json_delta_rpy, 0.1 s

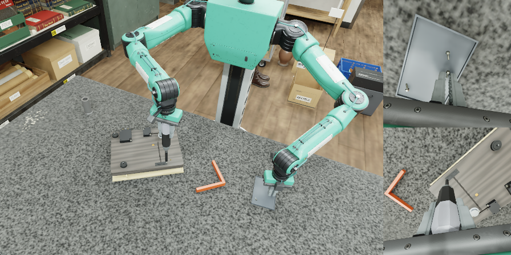R 705 -77 1002, 0 0 -100, 9 -100 0, 32. L 620 382 775, 2 1 -100, -32 95 0, 7. Base. Camera 1359 272 1751, -67 -25 -69, -40 91 6

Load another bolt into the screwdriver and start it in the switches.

{"right": {"position": {"x": -0.1, "y": -0.7, "z": -1.0}, "grip": 0.20}, "left": {"grip": 0.08}}
